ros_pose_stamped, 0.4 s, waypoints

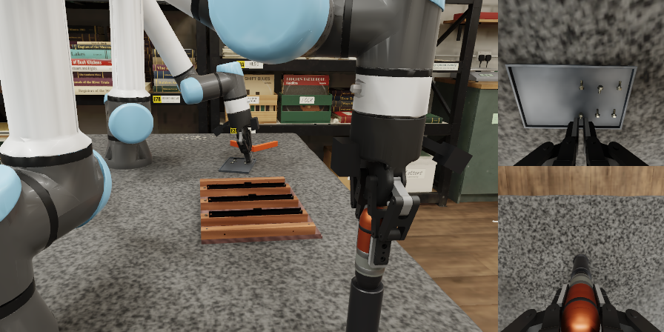R 523 -444 163, -1 -1 -100, 0 -100 1, 34. L 450 371 32, 22 -6 -98, 25 97 0, 6. Camera 337 -841 379, 9 95 -30, 100 -9 1
right_pose: {position: {x: 0.5227, y: -0.4441, z: 0.1626}, orientation: {x: 1.000, y: 0.001, z: -0.003, w: 0.004}}
right_gripper: {position: 0.0343}
left_pose: {position: {x: 0.4502, y: 0.3715, z: 0.0325}, orientation: {x: 0.127, y: 0.986, z: -0.014, w: 0.111}}
left_gripper: {position: 0.0061}

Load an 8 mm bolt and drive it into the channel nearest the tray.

right_pose: {position: {x: 0.5223, y: -0.4437, z: 0.1624}, orientation: {x: 1.000, y: 0.001, z: -0.005, w: 0.001}}
right_gripper: {position: 0.0004}
left_pose: {position: {x: 0.4503, y: 0.3715, z: 0.0285}, orientation: {x: 0.127, y: 0.986, z: -0.014, w: 0.111}}
left_gripper: {position: 0.0081}
